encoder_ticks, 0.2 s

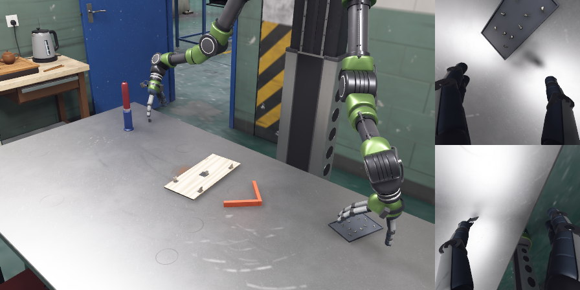R joints 82 22 51 39 -85 70, 219 -679 40, 1 0 -100, -94 -35 -1, 126, tips 0 -75 146, 12 74 147, -12 74 147. L joints 38 24 56 -23 -81 -109, 457 524 80, -4 -35 -93, -33 89 -32, 126, tips 0 76 146, 12 -74 147, -12 -74 146. Torso joints 753. Base. Camera 1453 824 836, -67 -59 -46, -67 75 2
2980,2293,2633,2497,1084,2840,126,0,-75,146,12,74,147,-12,74,147,2483,2324,2682,1785,1126,813,126,0,76,146,12,-74,147,-12,-74,146,753,0,0,2048

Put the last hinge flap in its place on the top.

2980,2299,2609,2498,1097,2829,126,0,-75,146,12,74,147,-12,74,147,2483,2324,2682,1785,1126,813,126,0,76,146,12,-74,147,-12,-73,147,753,0,0,2048
